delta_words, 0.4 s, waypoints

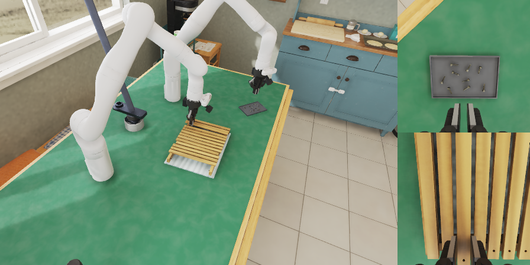R 9 808 978, -4 100 2, -33 0 -94, 15. L 375 760 1215, 0 100 0, -89 0 -46, 8. Camera 889, 4 67 74, 100 -5 0

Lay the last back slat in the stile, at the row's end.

R right 1 down 9 tipright 1 close 3 L right 0 tipaway 0 open 1
